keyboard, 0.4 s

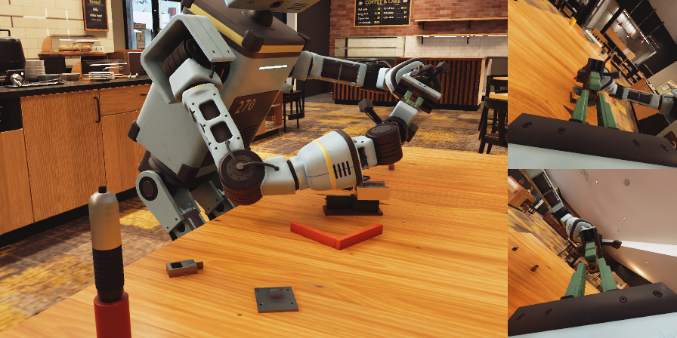R 372 153 1229, 46 -25 85, 34 -84 -43, 24. L 385 148 1251, -46 25 -85, -82 -48 31, 17. Base. Camera 369, 0 24 97, 100 1 0

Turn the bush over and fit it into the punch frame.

R> a2 s5 z5 L> x17
